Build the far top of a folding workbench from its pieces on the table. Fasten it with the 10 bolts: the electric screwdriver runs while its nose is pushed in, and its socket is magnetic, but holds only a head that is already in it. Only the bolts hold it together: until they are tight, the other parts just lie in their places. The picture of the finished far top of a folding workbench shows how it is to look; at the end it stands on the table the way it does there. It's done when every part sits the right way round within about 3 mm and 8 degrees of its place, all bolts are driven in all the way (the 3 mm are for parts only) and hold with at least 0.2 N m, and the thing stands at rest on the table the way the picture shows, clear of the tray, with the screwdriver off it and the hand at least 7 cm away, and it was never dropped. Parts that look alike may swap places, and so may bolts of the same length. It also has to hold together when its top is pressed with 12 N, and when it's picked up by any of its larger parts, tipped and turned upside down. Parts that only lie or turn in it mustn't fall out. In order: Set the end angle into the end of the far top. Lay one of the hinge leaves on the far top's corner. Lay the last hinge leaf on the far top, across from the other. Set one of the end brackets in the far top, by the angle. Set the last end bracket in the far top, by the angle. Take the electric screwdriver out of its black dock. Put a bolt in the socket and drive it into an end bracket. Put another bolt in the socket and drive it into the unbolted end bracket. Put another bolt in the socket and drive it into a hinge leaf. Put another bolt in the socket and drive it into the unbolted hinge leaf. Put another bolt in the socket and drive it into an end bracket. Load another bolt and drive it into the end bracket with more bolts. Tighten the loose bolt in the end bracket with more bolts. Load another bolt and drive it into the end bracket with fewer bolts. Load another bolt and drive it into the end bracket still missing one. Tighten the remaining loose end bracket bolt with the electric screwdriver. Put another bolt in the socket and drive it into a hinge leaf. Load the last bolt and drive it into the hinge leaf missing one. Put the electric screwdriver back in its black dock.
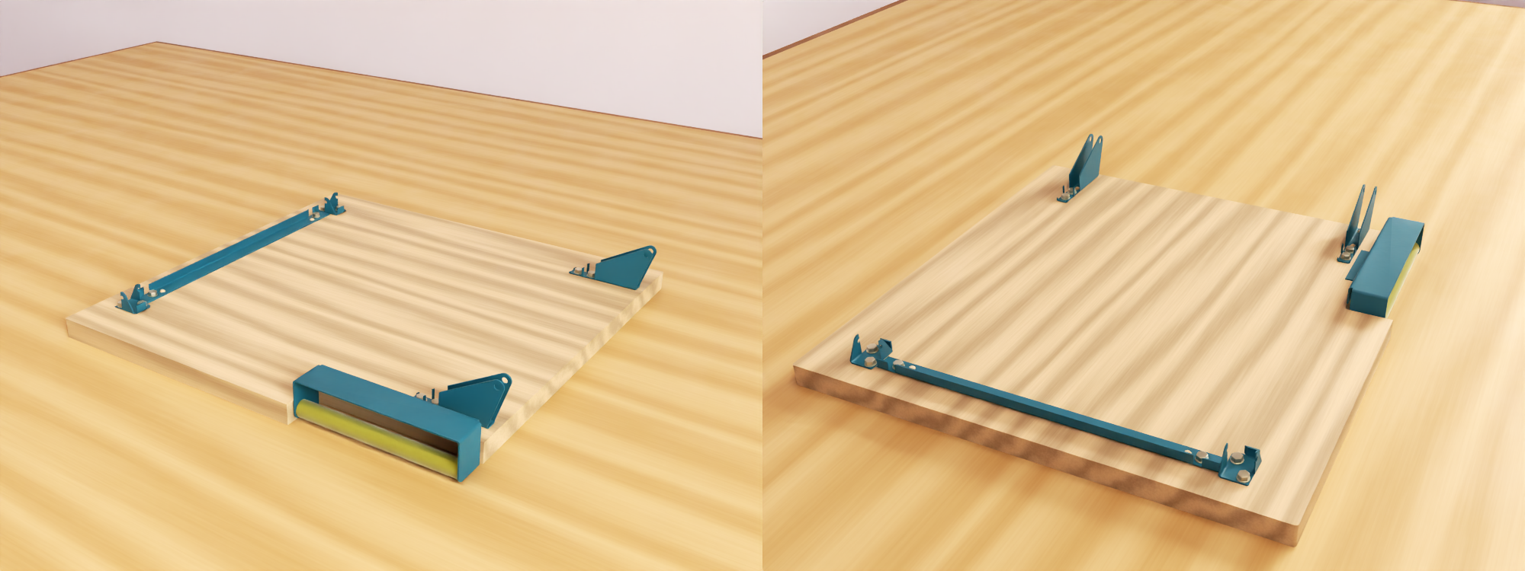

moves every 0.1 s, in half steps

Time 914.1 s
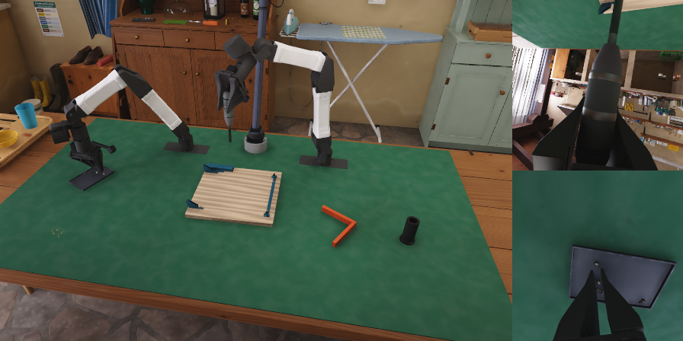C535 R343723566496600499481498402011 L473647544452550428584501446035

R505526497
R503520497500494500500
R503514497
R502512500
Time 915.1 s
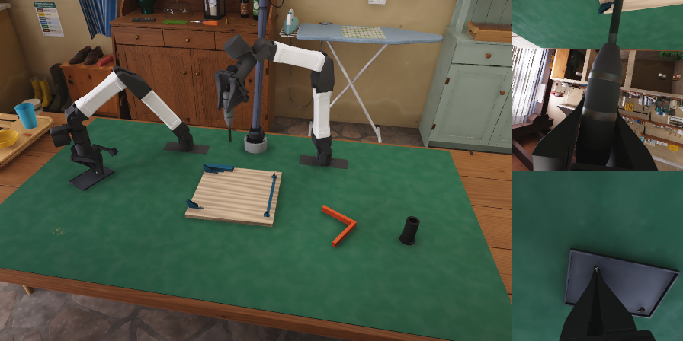C535 R343725566496600498484497401001 L473647544452550428584501445035

hold
hold
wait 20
R502508500
R500496500500500500500
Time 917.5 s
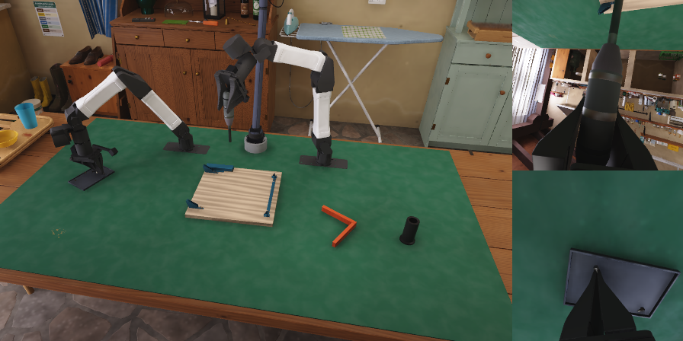C535 R343725566496600498484497401001 L473647544452550428584501445035

R500480498500500502500
R499462496
R497444497
R502428489497500503500
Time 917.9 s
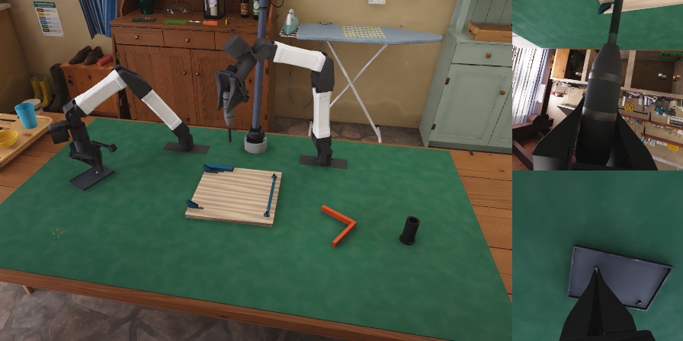C535 R343719566496600499484498401001 L473647544452550428584501445035

R512422481494498501500
R534434466491496496500
R557452451490492490500
R578468436487490487500
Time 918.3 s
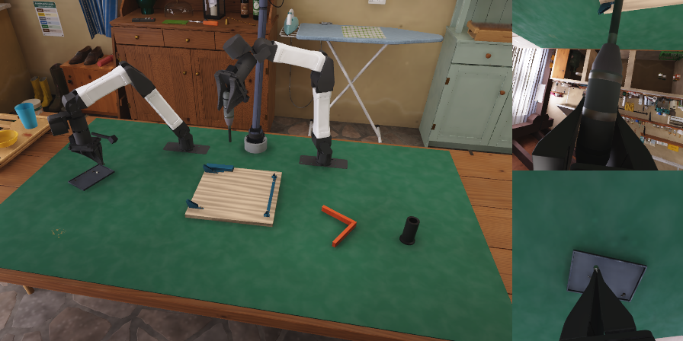C535 R350710560500600494487494401001 L473647544452550428584501445035

R590476427482488485500
R598478425482488483500
R605480430484486481500
R608482433484486481500
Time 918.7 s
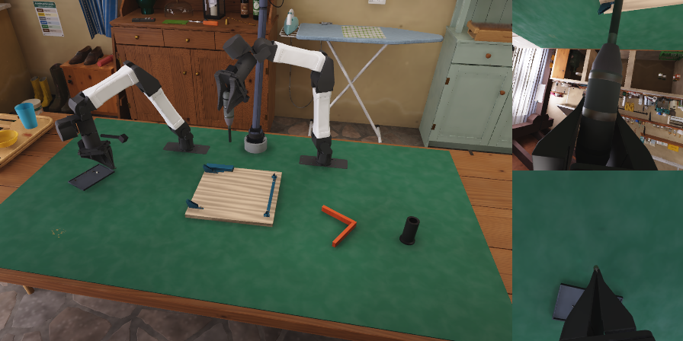C535 R366706547511598484494485401001 L473647544452550428584501445035

R609484439485486479500
R615482446487486478500
R616480450489486476500
R620480459491486475500
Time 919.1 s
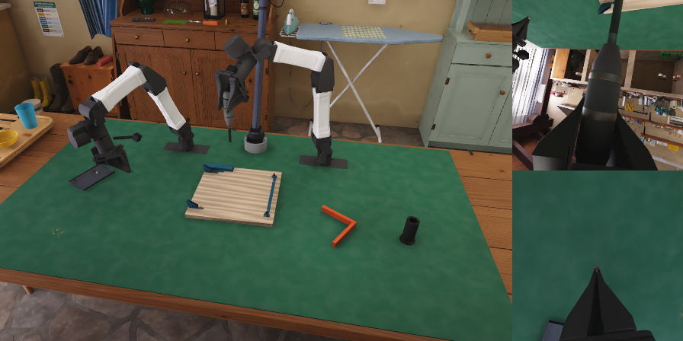C535 R385703538525594478499478402001 L473647544452550428584501445035

R621480465492486473500
R625480475494486473500
R627480480496486472500
R627478489498486472500
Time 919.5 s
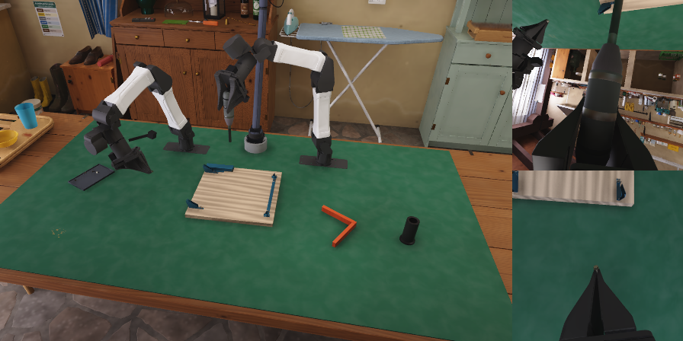C535 R407700533542588478503475403001 L473647544452550428584501445035

R628478494499486469500
R628478503501486469500
R625478509505486468500
R625478518508484470500
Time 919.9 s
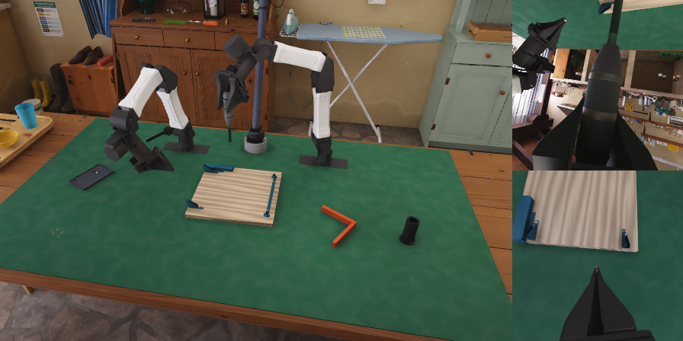C535 R428697533559579484507475403001 L473647544452550428584501445035

R624478524510484469500
R622476533514484468500
R620476541515484468500
R615476548519484467500
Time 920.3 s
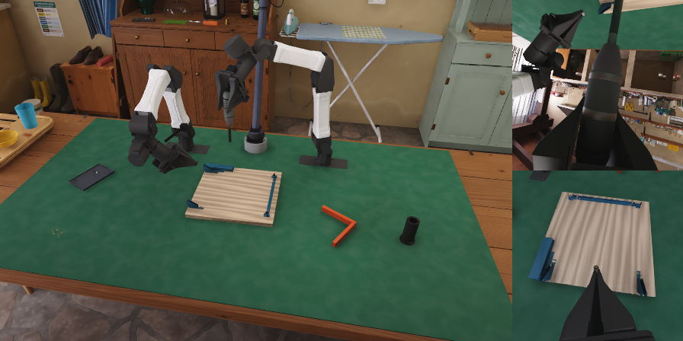C535 R449693539574567496512481403001 L473647544452550428584501445035

R612476555522482469500
R607474560524482468500
R602474564525484472500
R591478560523486476500
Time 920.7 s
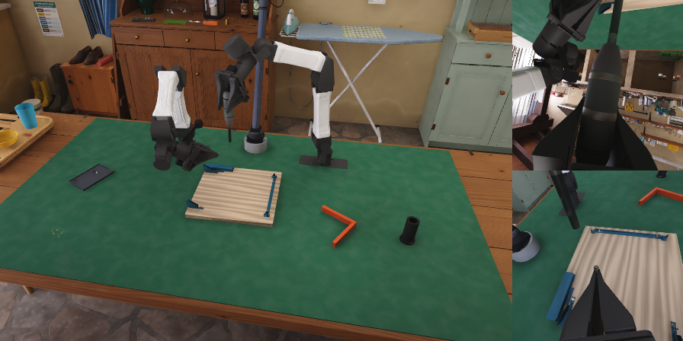C535 R468689549584552513520492402001 L473647544452550428584501445035

R577482551518488482500
R553490536512492489500
R535494521
R519496512
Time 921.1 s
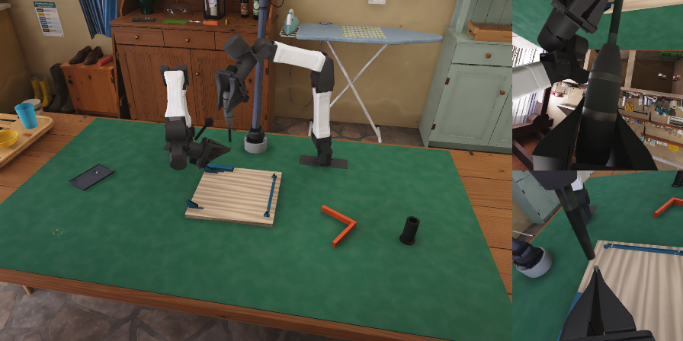C535 R476688554587546520524498403001 L473647544452550428584501445035

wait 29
R502498502500500498500
hold
hold
hold
hold
hold
L494466493493496516500
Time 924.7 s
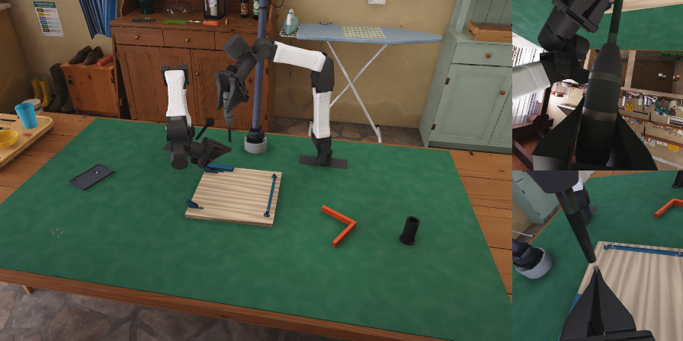C535 R477688554587546520524497403001 L473647544452550428584501445035

R500500500500500500500 L497476495
L497484497
L497486497493498516500
L497478495
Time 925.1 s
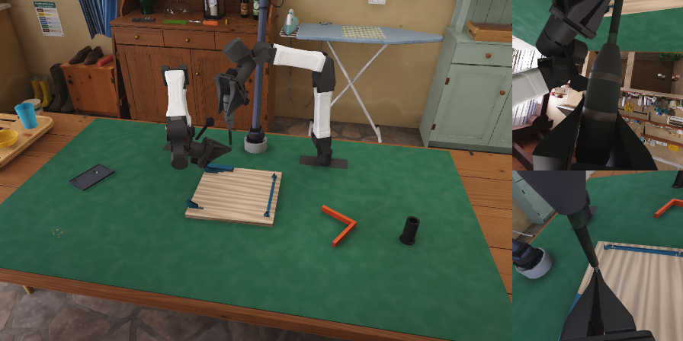C535 R477688554587546520524498403001 L473650544453550427584500446035

L495472495
R502498500 L494470499
R502490500501502496500 L497476497495498513500
R502486498501502494500 L499480496496498511500
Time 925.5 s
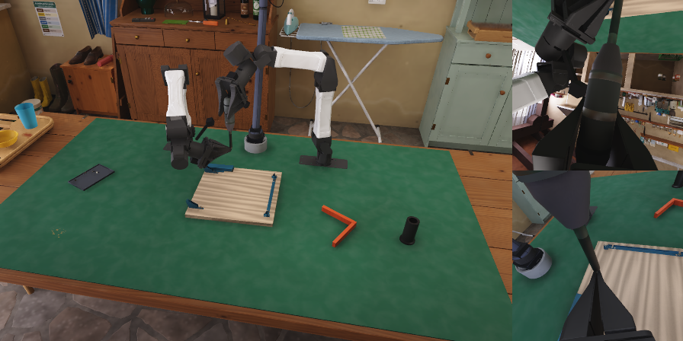C535 R477688554587546519523498403001 L473653544452550427584500446035

R504482499500500492500 L502480500498498509500
R506480501500500492500 L502482502
L504482499
L506482501
